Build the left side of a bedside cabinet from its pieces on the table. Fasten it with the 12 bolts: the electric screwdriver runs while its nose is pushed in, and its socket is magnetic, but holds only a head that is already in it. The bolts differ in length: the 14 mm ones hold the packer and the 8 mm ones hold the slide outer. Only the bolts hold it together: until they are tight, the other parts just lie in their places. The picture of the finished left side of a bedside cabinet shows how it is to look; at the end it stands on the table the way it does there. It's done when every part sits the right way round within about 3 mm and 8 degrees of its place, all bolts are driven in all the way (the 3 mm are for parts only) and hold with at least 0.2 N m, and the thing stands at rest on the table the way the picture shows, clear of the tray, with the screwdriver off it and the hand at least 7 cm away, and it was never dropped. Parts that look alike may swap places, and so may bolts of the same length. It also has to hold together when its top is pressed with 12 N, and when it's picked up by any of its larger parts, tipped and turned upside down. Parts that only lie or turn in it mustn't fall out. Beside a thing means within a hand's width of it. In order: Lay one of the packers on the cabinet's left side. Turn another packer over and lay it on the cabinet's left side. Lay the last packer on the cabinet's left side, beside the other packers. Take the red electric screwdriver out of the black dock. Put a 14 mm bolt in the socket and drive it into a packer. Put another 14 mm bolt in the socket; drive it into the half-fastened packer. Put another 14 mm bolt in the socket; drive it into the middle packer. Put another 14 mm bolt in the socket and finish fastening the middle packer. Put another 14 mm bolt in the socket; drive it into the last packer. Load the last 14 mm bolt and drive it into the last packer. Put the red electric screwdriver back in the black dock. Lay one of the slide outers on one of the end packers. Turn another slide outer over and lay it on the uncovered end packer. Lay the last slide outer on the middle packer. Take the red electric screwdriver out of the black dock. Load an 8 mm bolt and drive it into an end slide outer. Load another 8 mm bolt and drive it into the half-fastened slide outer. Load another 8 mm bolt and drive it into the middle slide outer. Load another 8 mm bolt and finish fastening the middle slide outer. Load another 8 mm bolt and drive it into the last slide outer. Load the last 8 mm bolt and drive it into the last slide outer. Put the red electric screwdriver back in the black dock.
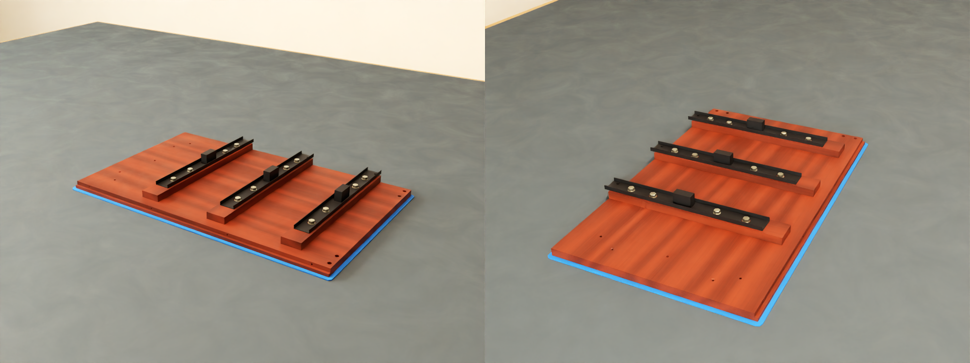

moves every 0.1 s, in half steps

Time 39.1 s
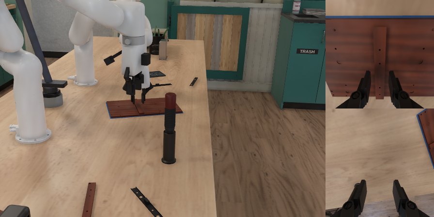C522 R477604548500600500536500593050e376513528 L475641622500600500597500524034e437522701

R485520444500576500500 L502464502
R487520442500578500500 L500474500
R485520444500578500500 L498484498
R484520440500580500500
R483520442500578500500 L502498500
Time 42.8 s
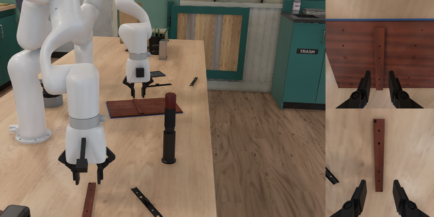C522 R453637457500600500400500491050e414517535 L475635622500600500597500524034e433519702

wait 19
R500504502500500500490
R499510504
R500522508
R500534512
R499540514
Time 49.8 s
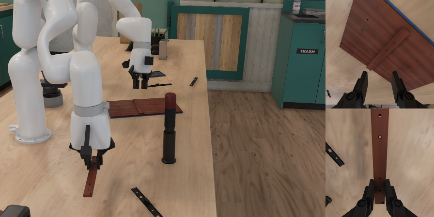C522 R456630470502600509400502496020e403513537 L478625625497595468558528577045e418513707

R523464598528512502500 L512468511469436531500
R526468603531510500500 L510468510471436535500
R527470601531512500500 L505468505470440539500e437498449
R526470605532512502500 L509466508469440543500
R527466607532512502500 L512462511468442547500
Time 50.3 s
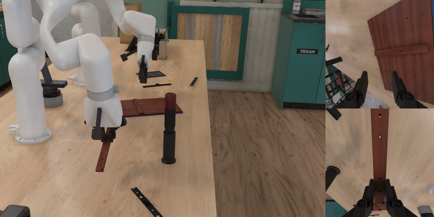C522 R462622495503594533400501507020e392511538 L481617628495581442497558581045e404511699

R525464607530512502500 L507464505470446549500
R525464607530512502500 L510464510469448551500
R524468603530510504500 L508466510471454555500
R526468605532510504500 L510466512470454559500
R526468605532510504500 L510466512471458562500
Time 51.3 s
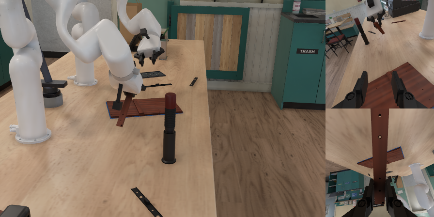C522 R475604549506565576404484522020e386511539 L485599633493533406403518514045e409511706

R523466597529508506500 L510466512472484570500
R523464597529508508500 L510466512472488570500
R523466598531508508500 L510468512474490566500
R525468601531508508500 L506474509476494558500e536512546
R525470601531506508500 L506480509483496544500
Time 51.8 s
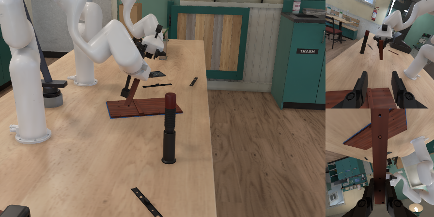C522 R481595574508544590407471522020e389511541 L487591636492506400408461505045e419513716

R523468600531506508500 L503486505488500528500
R523468600531506510500 L500492500493500513500
R524464603531504510500 L502498502497500505500
R527466601531504510500
R526468595531504508500
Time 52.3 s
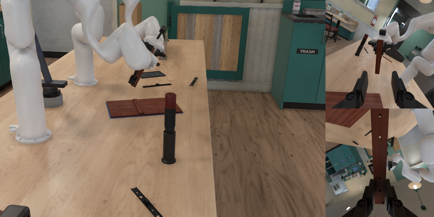C522 R487587600508519598411458516020e396511546 L488589636493499400414449507045e421514720

R524468593529504508500
R520470582525502507500
R515480558519504506500
R509490538513502505500
R505496517
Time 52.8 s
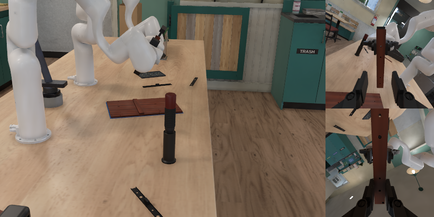C522 R491580618509501600414450508020e403513551 L488589636492499400414450507045e421514720

hold
hold
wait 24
L500500498500500500491
L499500494
L497500485
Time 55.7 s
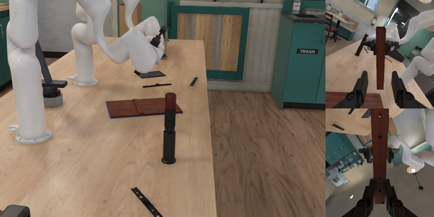C522 R491580618509500600414450508020e404513551 L488589636493499400414450507044e421514720

L495498473502500498500
L493498464
L494500460
L497502465500500500500
L497500473
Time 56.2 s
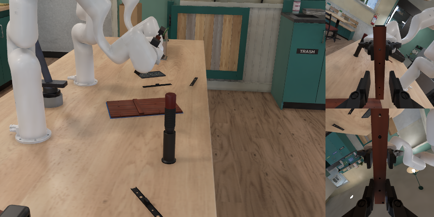C522 R491580618509500600414450508020e403513551 L487589628492500400414450507036e422514718

L498500481
L496502487
hold
hold
L500500500
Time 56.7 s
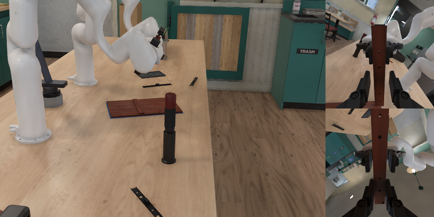C522 R491580618509500600414450508020e403513551 L486590625492500400414450507036e423514718

L500498500500500500464
hold
hold
hold
hold
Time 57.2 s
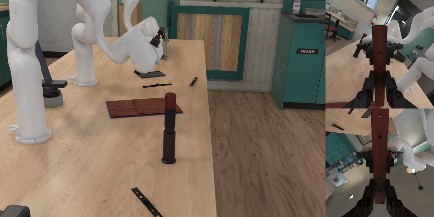C522 R491580619509500600414450508020e403513551 L486589625492500400414450507021e422514717

hold
hold
hold
hold
R502500500
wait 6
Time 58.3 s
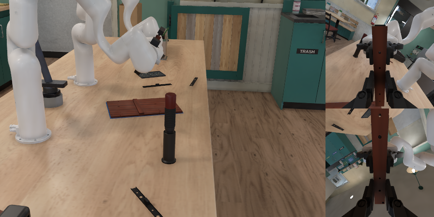C522 R491580619509500600414450507020e404513551 L486589625492500400414450507020e422514717

R500500500500500500516
hold
hold
R500500500
hold
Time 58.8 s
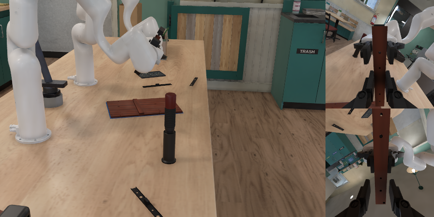C522 R491580618509500600414450507036e404513551 L486589625492500400414450507020e422514717

hold
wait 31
R500500498
R500500490 L501500504
R498500477 L502500511
R497502454 L504502521503500495500
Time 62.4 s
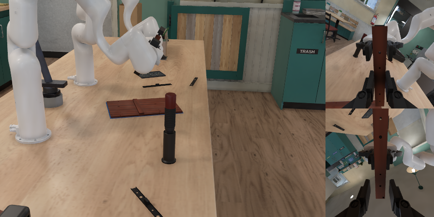C522 R491580615509500600414450508036e403513551 L486589626492500400413450507020e422514718

R495502436500500500490 L503506525507502487500
R490508418495500505500 L506514522510502471500
R479512410490500508500 L507522514515504456500
R468520404485500515500 L505530505522508441500
R460526404482500521500 L504534499526512430500
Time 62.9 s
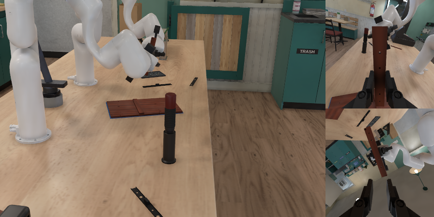C522 R486583593510508599418444513026e399512546 L488595630491516402402484506020e419513715

R455532407477502524500 L507536497529516426500
R452536405474504527500 L509536498529520424500
R450534412472504527500e447498471 L507534495529524428500
R449534408472504527500 L505536493529530428500
R449536410473506525500 L507536495530534431500
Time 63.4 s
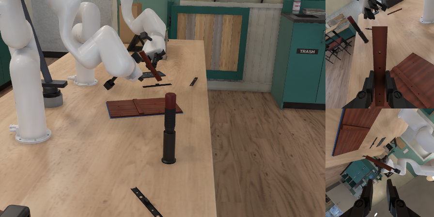C522 R473592570509532594434431530026e386511539 L490604629491546412415543531020e415512710

R447540408472508527500 L509538498530538433500
R449540408473508525500 L509536498529542435500
R451538409473508525500 L507536497531544439500
R449538406471512525500 L507534497530548441500
R451538409471512525500 L507536497529552445500
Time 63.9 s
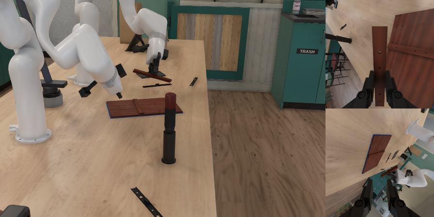C522 R460602546509555583454429552026e376511537 L492613628493572431469564570020e417512709

R451538409471514523500 L507538497531558447500e531508510
R452536413471514523500 L507536497530558451500
R451534407471516523500 L507534495529562455500
R450538404471516523500 L507536495531566459500
R451538407472516519500e491502504 L508536500532566464500
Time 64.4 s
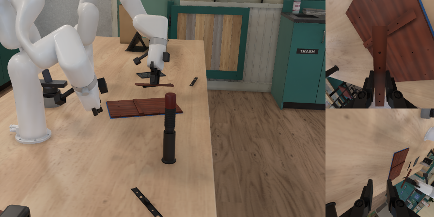C522 R447612522507574566476437574026e371512539 L494623627494590457537542583020e426515710

R451538409472518519500 L506534499533568468500
R449534406470520518500 L506534499532570472500
R449532408470520516500 L508534502533570476500
R449534406470520516500 L508534502533572480500
R451538409473520515500 L504534499531568486500
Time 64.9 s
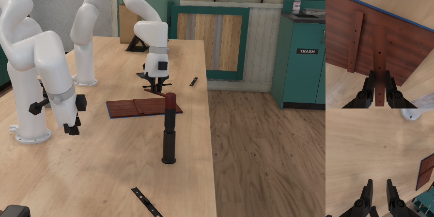C522 R434621499504589545499455589026e371512541 L495632627497599487587509548020e435520705

R451536409471522514500 L504538501526556491500
R449534406471524513500 L502540498520542494500
R448534402469524512500 L502542498513524496500
R450534404469524510500 L502540498506510499500
R450534404470524508500 L502530498
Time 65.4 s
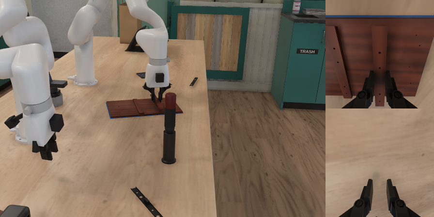C522 R421630475502598521522479595026e377511540 L496642627499600501597501524020e443526700

R448534404470524506500 L500520500
R455530411473522505500 L498508498498500498500
R459528420475520505500
R473524444481514504500
R480516465487510502500
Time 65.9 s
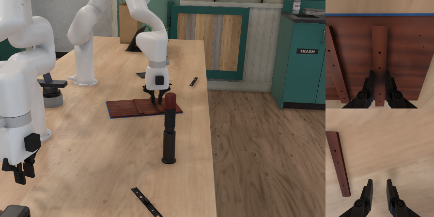C522 R410636456500600502538498592026e388511535 L496644627500600500597500524020e444527699

R491510482492504500500
hold
hold
hold
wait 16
L500502502
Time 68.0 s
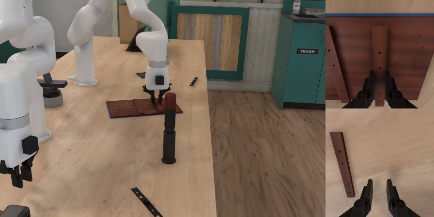C522 R410637455500600500539500592026e389511534 L496644627500600500597500524020e444527699

L500504502
L500506502
L500506502
L500506500
L500506500
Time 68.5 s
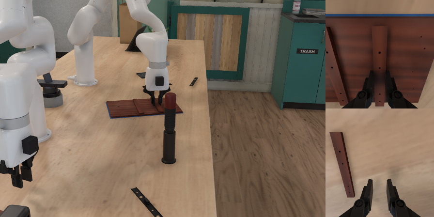C522 R410637455500600500539500592026e389511534 L496645627500600500597500524020e445527699

L500506500
L500504502
L500500500
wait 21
L500500502500500500514
hold
hold
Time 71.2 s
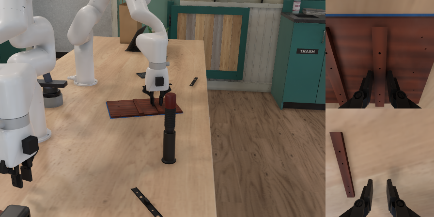C522 R410637455500600500539500592026e389511534 L496646627500600500597500524033e445527699

hold
hold
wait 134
R500500500500500500514
R497502493 L500496500
R493506484 L498488500
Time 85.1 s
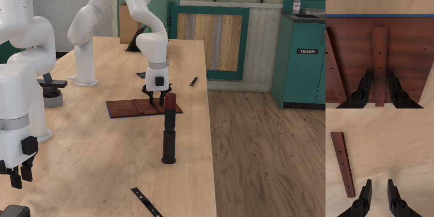C522 R409638454500600500539500592034e390512534 L496645627500600500597500524034e445527699

R486512469 L498476500
R478516457 L498468500
R473520444 L502462502
R469524441 L500462500
R471526443 L502468500
